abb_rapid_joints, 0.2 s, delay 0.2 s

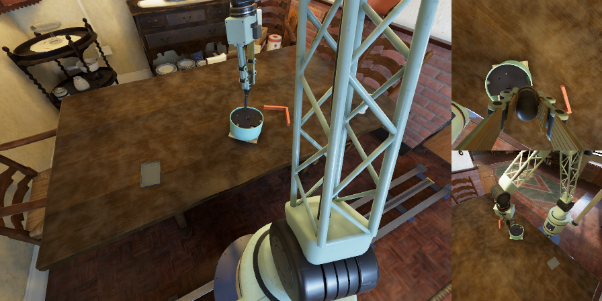R joints 14 26 105 -10 56 140, 668 -202 233, -15 -10 -98, 53 -85 1, 36. Torso joints 7. Base. Camera 48 180 670, 56 -25 -79, -41 -91 0
MoveAbsJ [13.6,25.8,105.5,-9.5,55.7,140.3], vmax, fine, tool0;
g_MoveTo 35.8;
Set_torso [7.3];
Set_base [0.0,0.0,0.0];

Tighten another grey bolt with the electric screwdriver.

MoveAbsJ [13.5,26.1,105.5,-9.8,55.4,140.8], vmax, fine, tool0;
g_MoveTo 26.4;
Set_base [0.0,0.1,0.0];
